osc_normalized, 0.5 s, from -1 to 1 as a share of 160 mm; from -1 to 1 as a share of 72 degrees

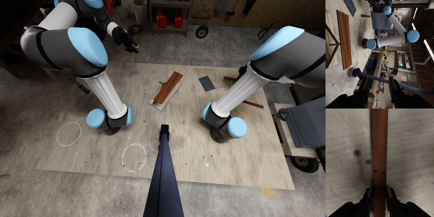R 533 -615 59, 0 0 -100, -98 21 0, 23. L 462 210 372, -58 -80 -19, -4 -20 98, 36. Camera -103 4 839, 37 3 -93, 7 -100 0

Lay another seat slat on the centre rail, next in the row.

[-0.036, 0.413, 0.398, 0.101, 0.152, -0.068, 0.67, -0.044, -0.304, 0.091, 0.366, -0.138, 0.212, 0.15]
